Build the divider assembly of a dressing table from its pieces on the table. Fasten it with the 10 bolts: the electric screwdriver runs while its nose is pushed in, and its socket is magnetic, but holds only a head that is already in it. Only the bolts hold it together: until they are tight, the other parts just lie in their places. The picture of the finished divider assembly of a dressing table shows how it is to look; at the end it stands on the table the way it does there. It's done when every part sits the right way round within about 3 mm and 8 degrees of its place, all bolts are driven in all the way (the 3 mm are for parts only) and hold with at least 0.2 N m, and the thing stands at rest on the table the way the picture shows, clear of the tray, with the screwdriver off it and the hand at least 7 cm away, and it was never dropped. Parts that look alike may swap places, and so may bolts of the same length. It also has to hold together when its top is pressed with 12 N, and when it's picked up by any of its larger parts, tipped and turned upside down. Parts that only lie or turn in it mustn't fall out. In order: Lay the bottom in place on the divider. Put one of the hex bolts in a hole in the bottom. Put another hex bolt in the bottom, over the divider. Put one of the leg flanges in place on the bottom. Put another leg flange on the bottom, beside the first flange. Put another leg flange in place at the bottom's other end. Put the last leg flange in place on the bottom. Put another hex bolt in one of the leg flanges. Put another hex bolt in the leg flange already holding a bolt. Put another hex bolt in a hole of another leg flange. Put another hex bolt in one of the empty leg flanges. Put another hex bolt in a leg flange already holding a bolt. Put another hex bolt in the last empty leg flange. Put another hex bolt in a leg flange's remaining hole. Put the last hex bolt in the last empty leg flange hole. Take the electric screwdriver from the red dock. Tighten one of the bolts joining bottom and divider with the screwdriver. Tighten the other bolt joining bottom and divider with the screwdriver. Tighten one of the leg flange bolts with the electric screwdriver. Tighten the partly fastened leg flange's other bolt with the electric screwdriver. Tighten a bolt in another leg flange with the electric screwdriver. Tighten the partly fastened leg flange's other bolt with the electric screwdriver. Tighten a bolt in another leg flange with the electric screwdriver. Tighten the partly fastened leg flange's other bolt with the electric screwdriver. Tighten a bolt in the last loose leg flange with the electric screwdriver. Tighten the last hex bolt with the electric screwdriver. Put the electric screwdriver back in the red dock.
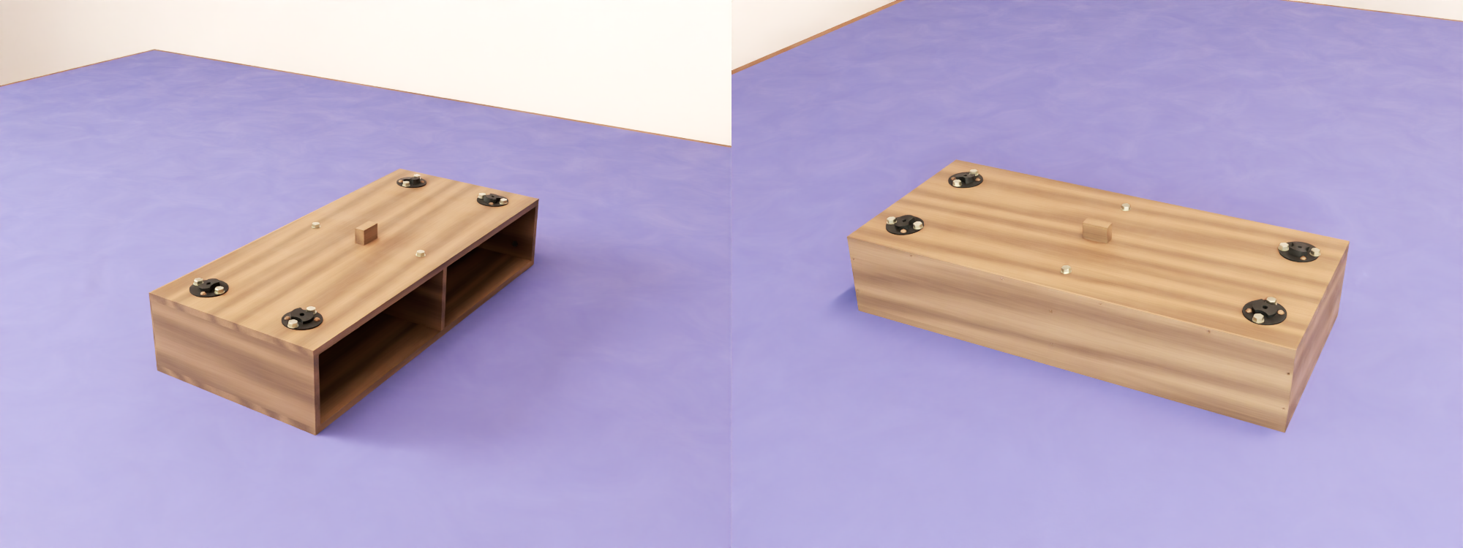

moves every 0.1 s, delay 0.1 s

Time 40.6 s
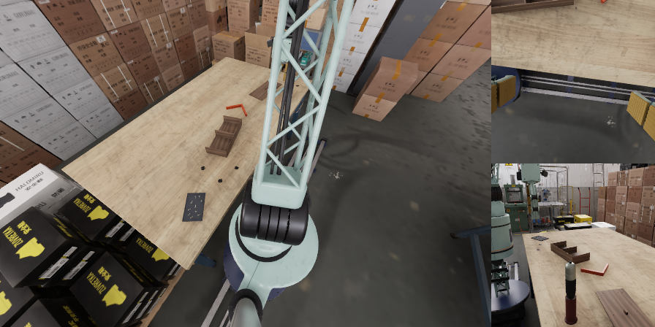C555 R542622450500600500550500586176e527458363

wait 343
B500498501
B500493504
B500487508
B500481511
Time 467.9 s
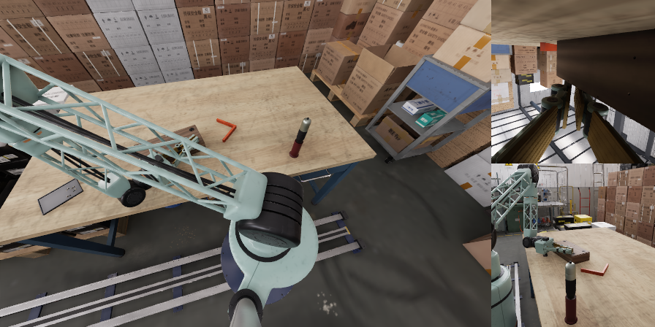C555 R434646382558501582419491558006e371529317

hold
R500500500500500500505
hold
hold
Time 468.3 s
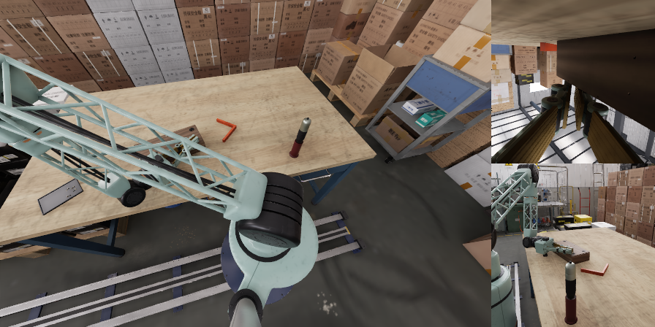C555 R434646382558501582419491558006e371529317

hold
hold
hold
hold
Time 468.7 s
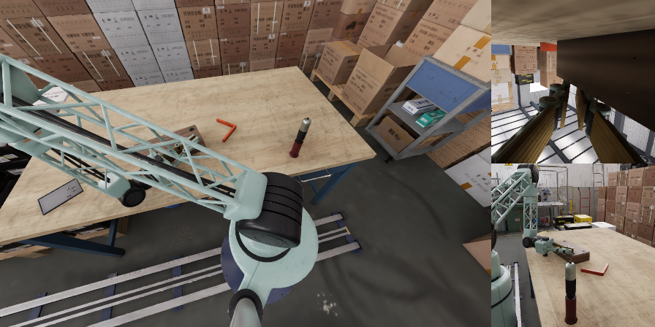C555 R434646382558501582419491558011e371529317

hold
hold
hold
hold
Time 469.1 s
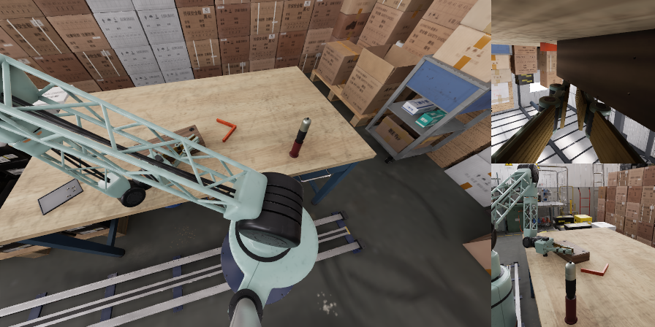C555 R434646382558501582419491558011e371529317

hold
hold
hold
hold
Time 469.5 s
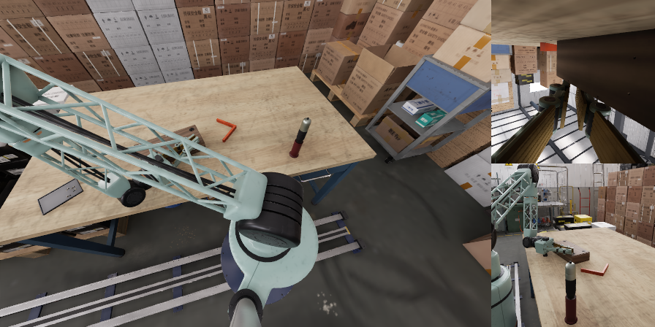C555 R434646382558501582419491558011e371529317

hold
hold
hold
hold
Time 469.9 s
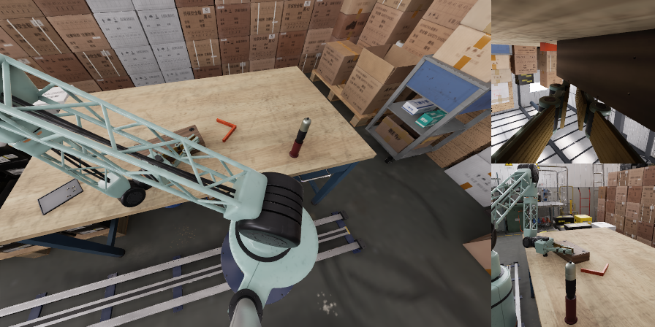C555 R434646382558501582419491558011e371529317

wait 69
R500494500
R500486500500501501519
R493482499500504507500
R483483497500509516500
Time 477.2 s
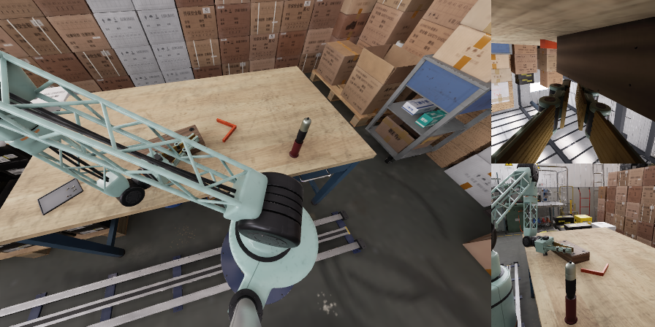C555 R434643382558501581419491558011e372526317

R469486495500513523500
R456491494500513527500
R448494492499511526500
R447495490498509525500
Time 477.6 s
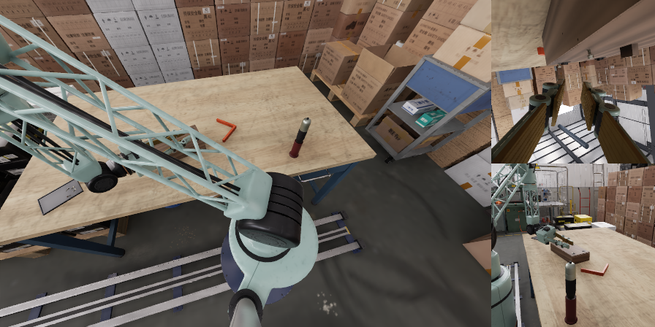C555 R422638380567520571435469570030e384505314

R447496487497508523500
R447497485496507522500
R451498478495505520500
R456498470494505519500
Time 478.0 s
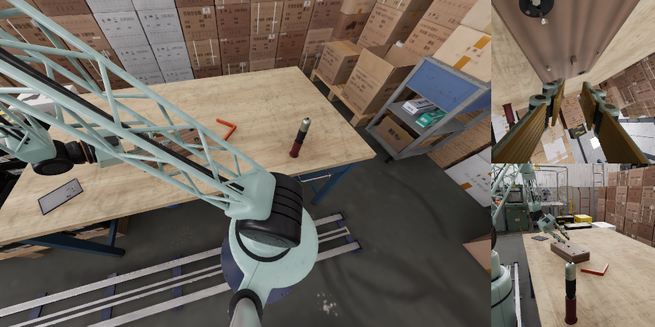C555 R400636374566544561458454578030e393492310

R458500467493504518500
R457500469492505517500
R453501471492505517500
R449503475492506517500
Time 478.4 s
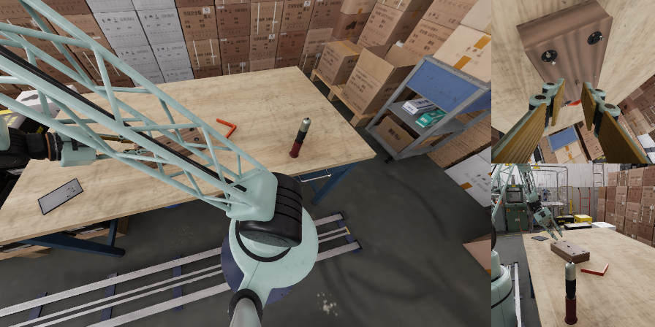C555 R384635363557562554474452583030e399484304

R448503478492506517500
R447502479492506517500
R449503479492505517500
R449506480491505516500
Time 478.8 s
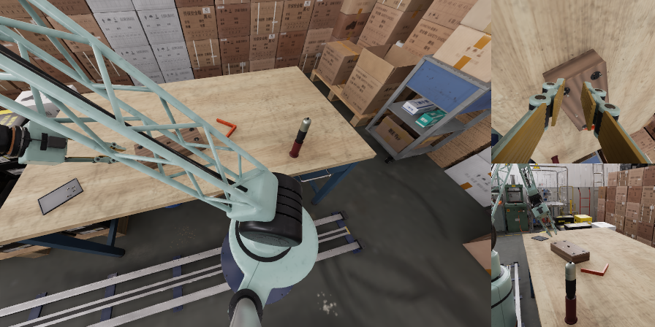C555 R363635353546578543492456589030e401482301

R450507481491505516500
R450508482491505515500
R450508481492505515500
R448510481491506515500
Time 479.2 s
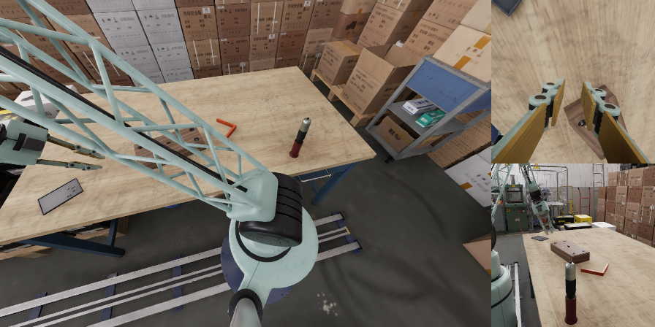C555 R339638343530591529509467594030e400483302

R448511479491506515500
R448513480491506514500
R450515479491506514500
R453518481491507514500
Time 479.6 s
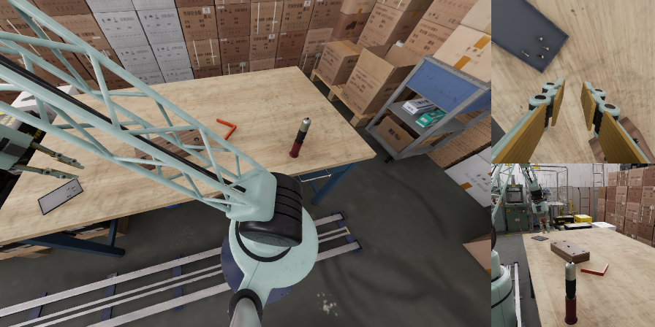C555 R318642335515597517522480595030e396488303

R461520483491507512500
R468521486491506510500
R480520491493505508500
R490517496495504506500
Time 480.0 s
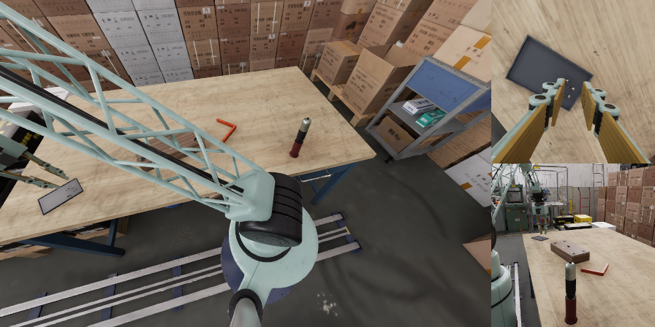C555 R302648328504600507533492594030e390494304

R497510499
R500505500498501502500
hold
hold
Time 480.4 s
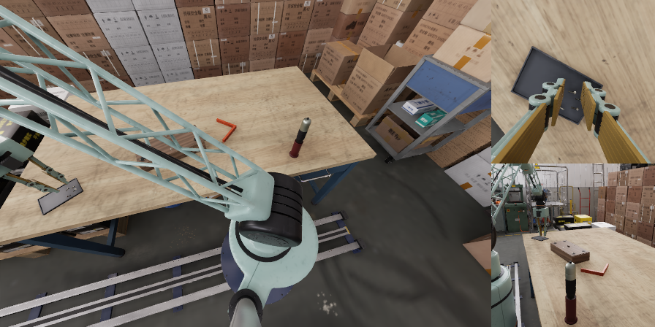C555 R298654326499600501537499593030e389496306

hold
hold
hold
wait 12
R500502500500499500491
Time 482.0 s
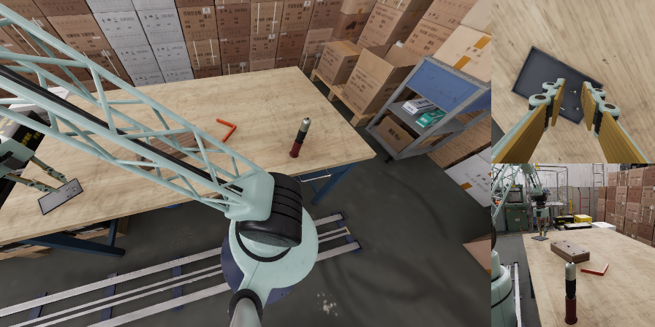C555 R298654326498600501537500593030e389496306

R500506501500498500500
R500510501500498500500
R500510500500498500500
R500507499
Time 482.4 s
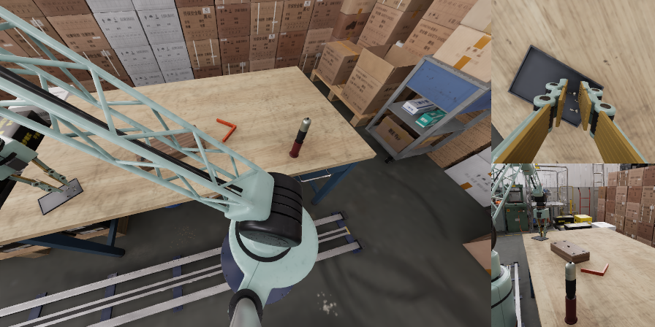C555 R298656327498600501535500593021e388497307

R500505500
R500504500
R500504500
hold
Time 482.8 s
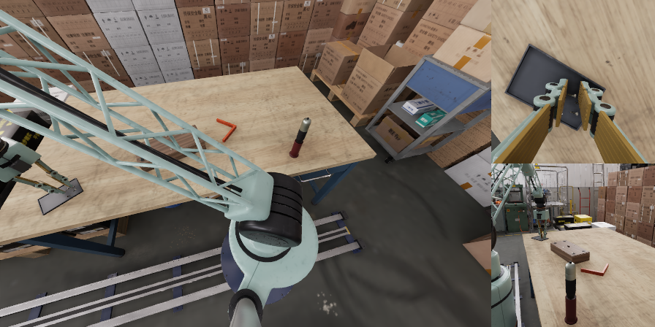C555 R299659327498600501534500594021e387498307

R500501500
hold
hold
hold
hold
hold
R500501500
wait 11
R500501500500500500490
hold
hold
hold
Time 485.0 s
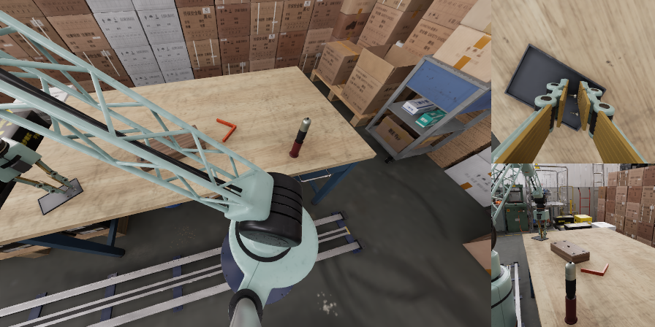C555 R298660327498600500534500594015e387499307

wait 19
R500499500
R500493499
R500489494
R500490486
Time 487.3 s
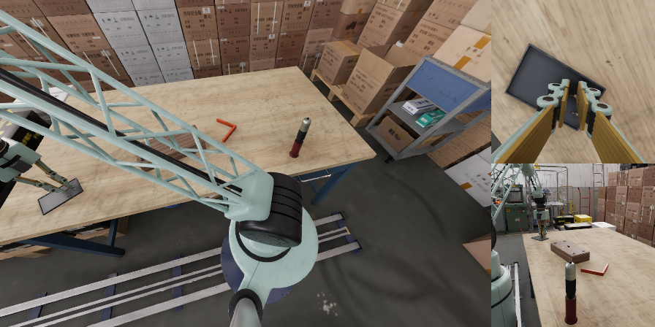C555 R299659326498600501534500594014e388498307

R499497483
R499503488500500499500
R499505494
R499506498
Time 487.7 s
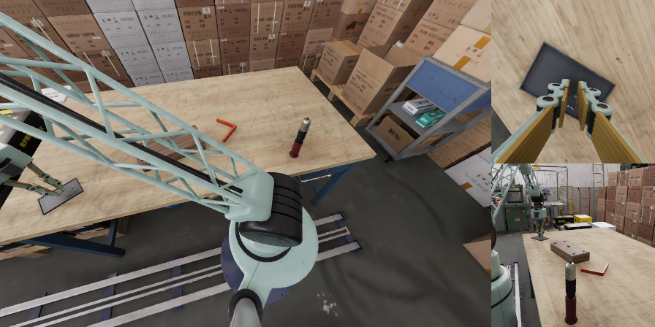C555 R298657321498600501535500594014e388497303

R499505499
R500504500
R500503500
hold
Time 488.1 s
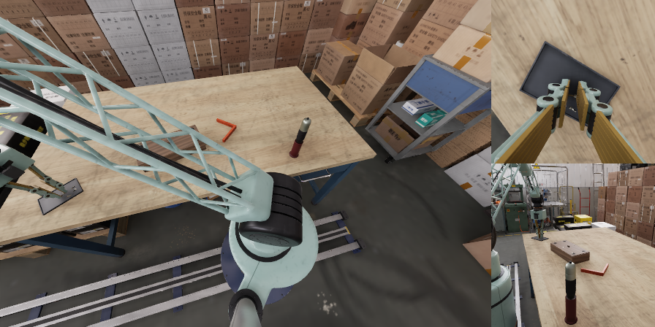C555 R298659320499600500535500594014e387498303

hold
hold
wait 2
R500500500500500500514
R500500500500500500506
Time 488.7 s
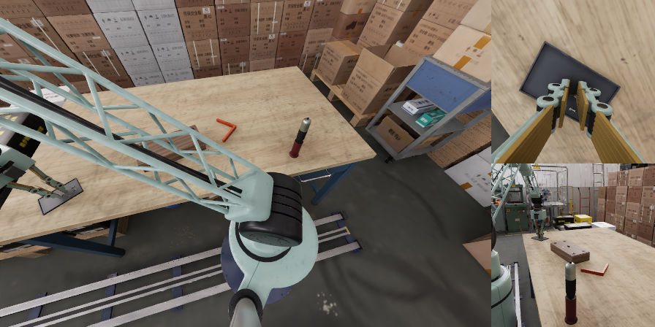C555 R298659320498600500535500594014e387498303

hold
hold
hold
hold
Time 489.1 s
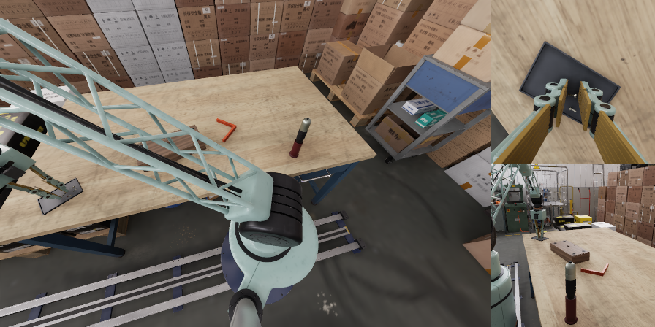C555 R298659320498600500535500594021e387498303

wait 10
R500500500500500500504
R500495500500499500500
R501488499500497500500
R501483500499488499500
R502484501499477497500
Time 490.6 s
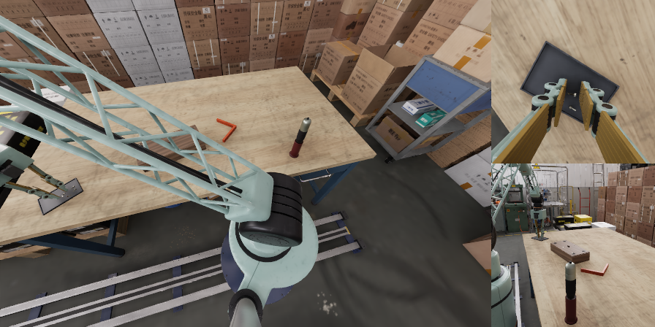C555 R298658320498600500534500594025e388497303

R503489502500469495500
R504491501500465495500
R503494502501464494503
R503497503501464494500
